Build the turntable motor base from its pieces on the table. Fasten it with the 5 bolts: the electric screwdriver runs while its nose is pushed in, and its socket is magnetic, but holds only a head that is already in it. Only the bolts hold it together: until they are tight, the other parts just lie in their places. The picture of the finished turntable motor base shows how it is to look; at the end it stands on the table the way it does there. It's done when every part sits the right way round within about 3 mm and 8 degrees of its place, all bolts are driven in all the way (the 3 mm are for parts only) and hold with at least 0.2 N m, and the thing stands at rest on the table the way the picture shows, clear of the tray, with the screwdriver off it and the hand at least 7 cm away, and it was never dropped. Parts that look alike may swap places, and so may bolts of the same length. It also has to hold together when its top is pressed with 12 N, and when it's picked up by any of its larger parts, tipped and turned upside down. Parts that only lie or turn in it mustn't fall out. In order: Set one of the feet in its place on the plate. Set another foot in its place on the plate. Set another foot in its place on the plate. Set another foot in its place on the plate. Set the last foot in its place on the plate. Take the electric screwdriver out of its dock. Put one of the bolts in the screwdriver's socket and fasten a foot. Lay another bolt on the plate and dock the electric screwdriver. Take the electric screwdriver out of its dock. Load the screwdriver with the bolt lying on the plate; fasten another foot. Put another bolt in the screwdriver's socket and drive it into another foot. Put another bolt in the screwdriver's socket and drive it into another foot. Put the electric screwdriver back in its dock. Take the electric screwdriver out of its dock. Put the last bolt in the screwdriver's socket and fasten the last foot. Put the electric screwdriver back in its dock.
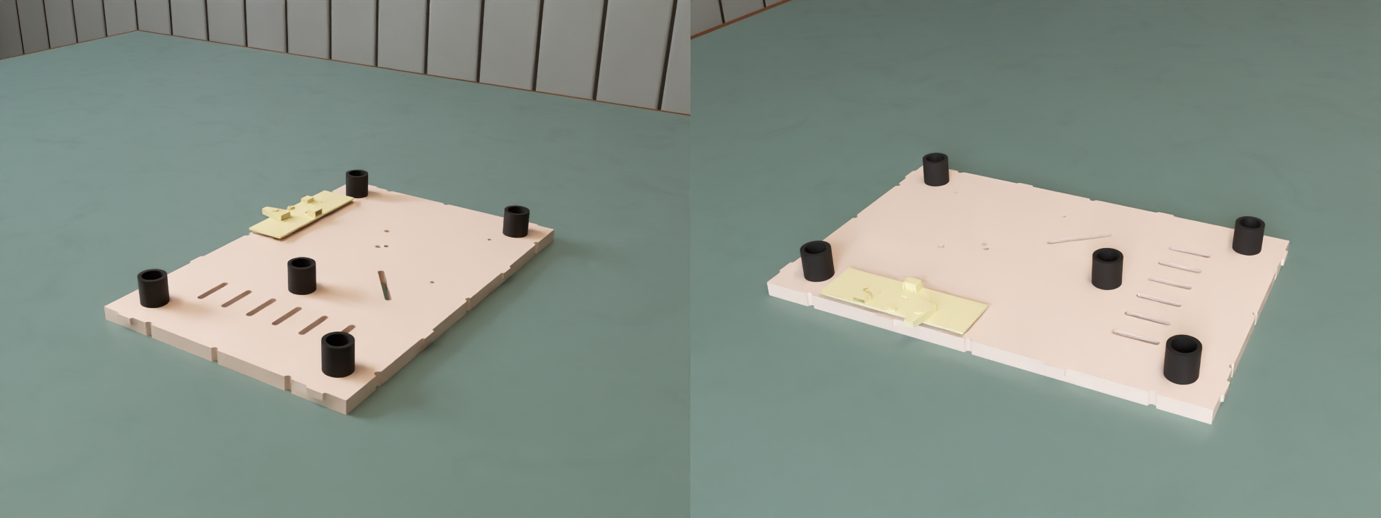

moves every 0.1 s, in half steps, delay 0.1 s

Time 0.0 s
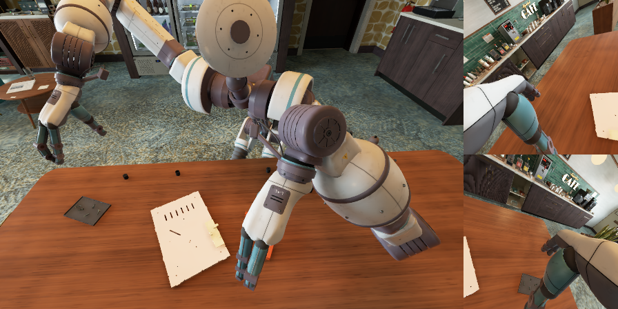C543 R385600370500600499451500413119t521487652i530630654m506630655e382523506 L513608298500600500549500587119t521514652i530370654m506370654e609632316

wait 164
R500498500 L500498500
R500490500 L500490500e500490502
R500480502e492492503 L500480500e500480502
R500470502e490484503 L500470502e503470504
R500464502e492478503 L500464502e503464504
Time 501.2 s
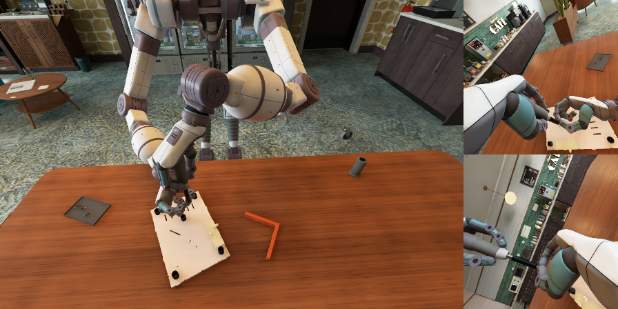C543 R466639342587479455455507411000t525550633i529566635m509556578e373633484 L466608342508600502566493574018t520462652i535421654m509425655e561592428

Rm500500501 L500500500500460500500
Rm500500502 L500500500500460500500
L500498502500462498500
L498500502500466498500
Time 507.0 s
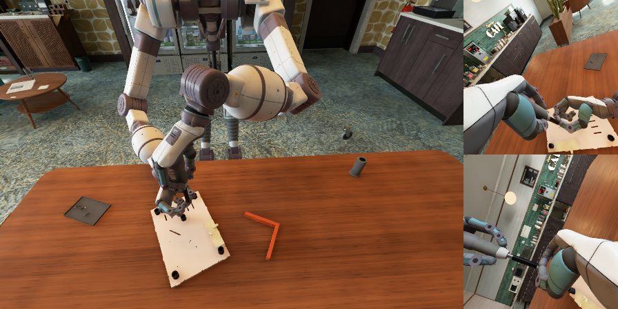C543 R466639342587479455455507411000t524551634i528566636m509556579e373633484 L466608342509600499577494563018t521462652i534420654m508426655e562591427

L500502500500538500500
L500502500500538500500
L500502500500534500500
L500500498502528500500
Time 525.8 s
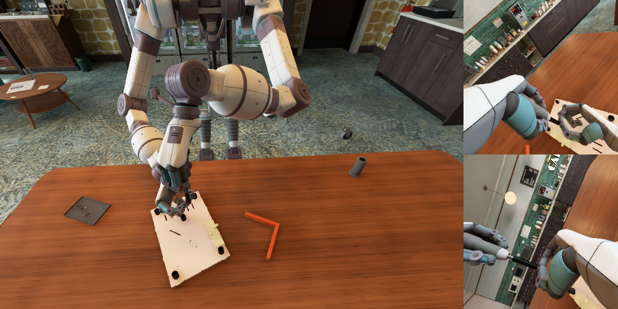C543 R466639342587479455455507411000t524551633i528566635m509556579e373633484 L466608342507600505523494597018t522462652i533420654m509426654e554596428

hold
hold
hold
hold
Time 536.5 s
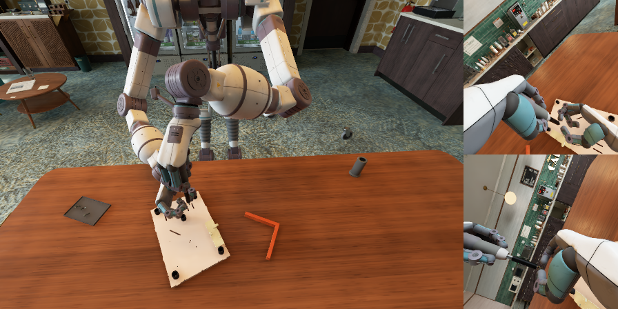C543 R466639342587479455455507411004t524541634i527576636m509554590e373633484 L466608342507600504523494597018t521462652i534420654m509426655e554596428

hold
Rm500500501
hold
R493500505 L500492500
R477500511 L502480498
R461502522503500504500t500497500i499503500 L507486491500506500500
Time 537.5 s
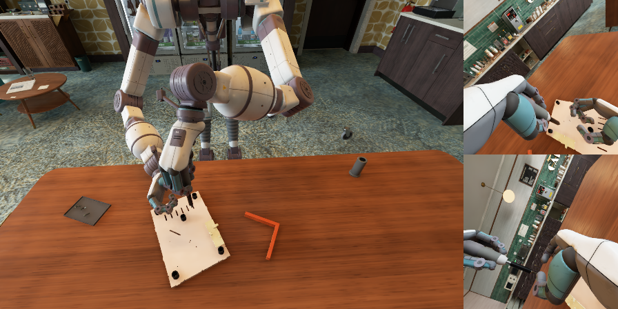C543 R457640348588486455456508411014t524534633i526582635m508554593e366632493 L469609339508600504532494595018t521462652i534420654m509426655e557595428

R512504514510496525500t499489506i498511506e631570580 L536548469500528502500
R511510519513496531500t498489512i497511512 L541558462500534500500
R507514519517496534500t497489516i497510516 L545564459500536500500m500507497
R507512517519496534500t499490513i499506512e581524527 L545566459498538502500
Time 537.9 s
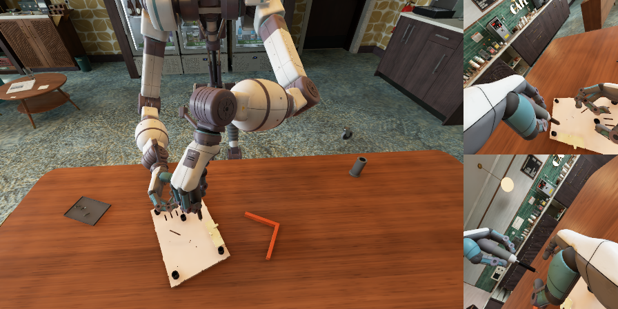C543 R459643352590508458457507410038t522518643i522599645m508554593e394646509 L477621331508600503553493584018t521462652i533420654m509426655e564595431

R511512517517498534500t501490507i500509506e538510509 L534568467498530502500
R512512516517498534500t501491502i500510502 L521568479498518502500
R512510516517496534500 L507556493500508500500
R514508516517494534500t499495500 L502538500
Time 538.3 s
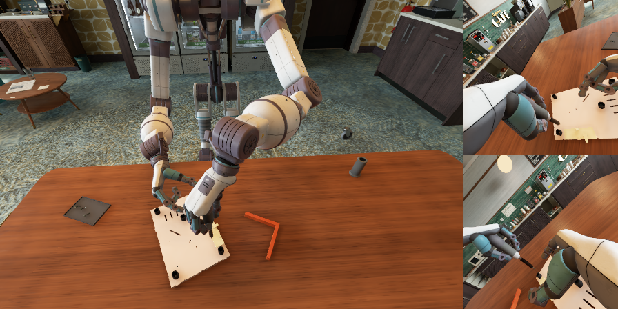C543 R461646355587531462457509410054t522507653i521610655m508554593e399648511 L483633325508600501567494574018t521462652i533420654m509426655e565597432

R515510518517494534500e495496477 L500518500
R515512518517494534500e484492472 L500508500
R513512518517496536500
R516510516517494534500
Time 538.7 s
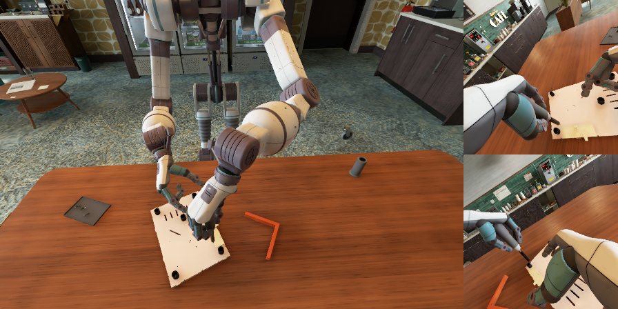C543 R463650359578554470458510410061t521502653i521613655m508554593e400648507 L483639325508600501568494573018t521462652i533420654m509426655e564598433

R519514517517494534500
R519514517517494536500 L502500502
R518510516517496536500e493490449
R516512516517496534500e483486442
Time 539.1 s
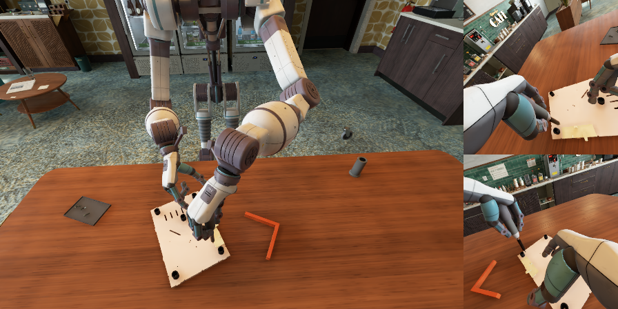C543 R466653363564574480459511410061t521502653i521613655m508554593e401647501 L483639325508600501568494573018t521462652i533420654m509426655e564598433

R516514516519494534500
R516514516519494534500
R518516514517494534500
R518530516517496532500
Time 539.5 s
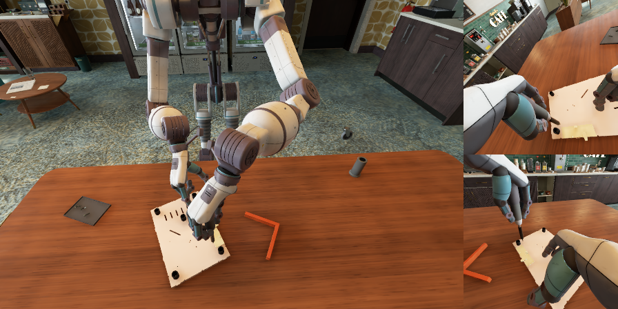C543 R468657366546589491458513410061t521502653i521613655m508554593e400645490 L483639325508600501568494573018t521462652i533420654m509426655e564599433

R514542512514496524500
R507552507508498513500
R500550502503498506500
R500538502
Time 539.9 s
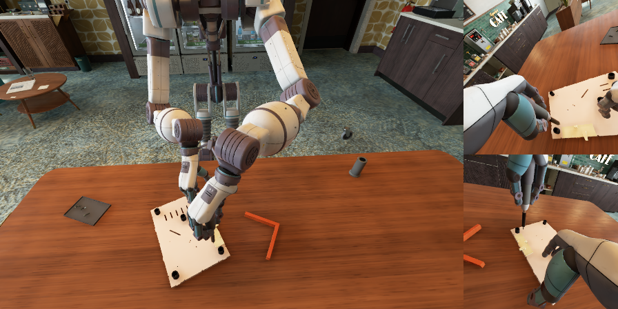C543 R471665369530595501458514410061t521502653i521613655m508554593e403644485 L484639325508600501568494573018t521462652i533420654m509426655e564598433

R500520500
Re494498501
hold
hold
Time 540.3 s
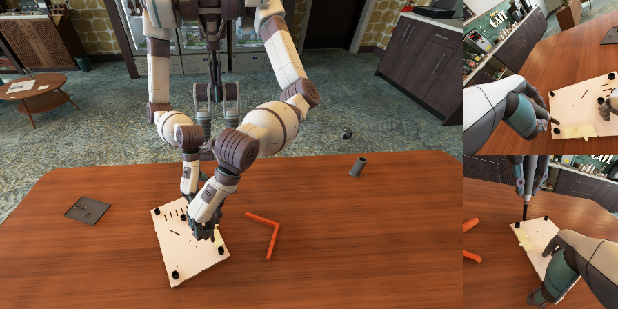C543 R471670369529596501459514410061t521502653i521613655m508554593e403644486 L483639325508600501568494573018t521462652i533420654m509426655e564598433

hold
hold
hold
hold
hold
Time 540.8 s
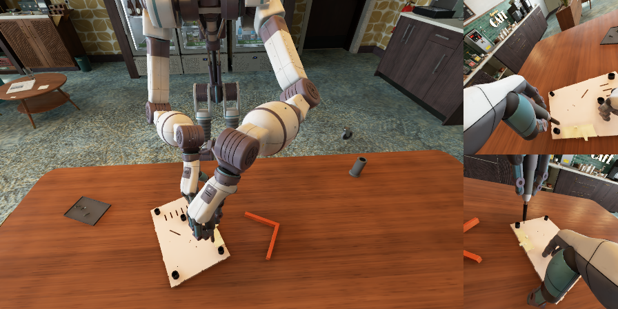C543 R470670369529596501459514410061t521502653i521613655m508554593e403644486 L483639325508600501568494573018t521462652i533420654m509426655e564598433

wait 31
Lt506468488
L502498500498500500500
L508500499
L512502498496500501500
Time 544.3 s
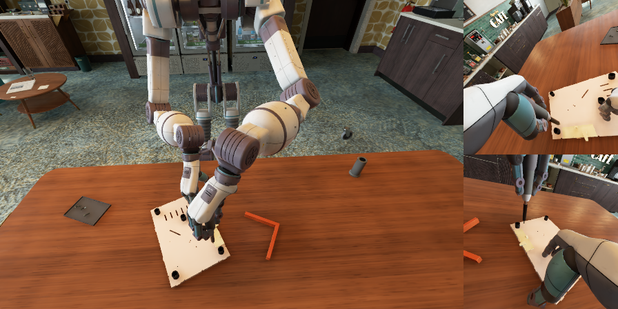C543 R470670369530596501459514410061t521502653i521613655m508554593e403644486 L484639325508600500568494573018t521462652i533420654m509426655e564598433

L512504498496500499500
L510504497
L509502495
L509502495
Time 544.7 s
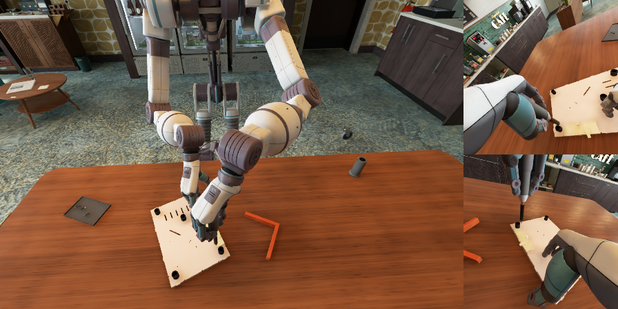C543 R471670369529596501459514410061t521502653i521613655m508554593e403644486 L486640324509600498568495573018t521462652i533420654m509426655e566599434

L509502495
L509502495
L511502494
L510502497
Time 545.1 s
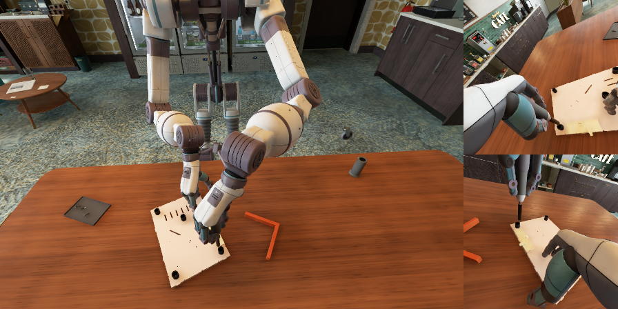C543 R471670369529596501459514410061t521502653i521613655m508554593e403644486 L488641323509600498568495573018t521462652i533420654m509426655e566599434

L510504497
L506506497
L504508497
L500510500
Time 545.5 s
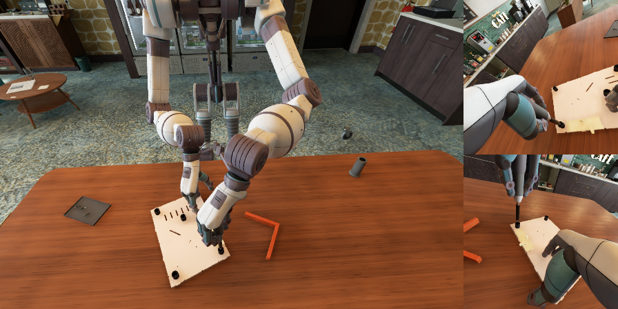C543 R471670369529596501459514410061t521502653i521613655m508554593e403644486 L489643322509600498568495573018t521462652i533420654m509426655e566599434

L500510500
L498508500
L500508500
L500506500
